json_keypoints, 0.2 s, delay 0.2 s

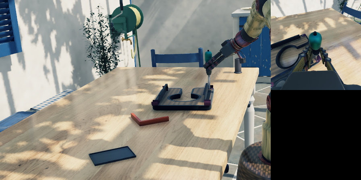R 405 -653 147, 73 -28 -63, -35 -94 1, 30. Base. Camera 21 1320 591, 36 -89 -26, -93 -36 -8
{"arm": {"points": [317.8, -619.5, 222.2, 413.8, -629.8, 146.8, 396.4, -676.3, 147.3]}, "base": [0.0, 0.0, 0.000]}

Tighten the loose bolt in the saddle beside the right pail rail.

{"arm": {"points": [318.2, -619.0, 215.1, 408.9, -643.1, 139.6, 401.9, -661.8, 139.8]}, "base": [0.0, 0.1, 0.000]}
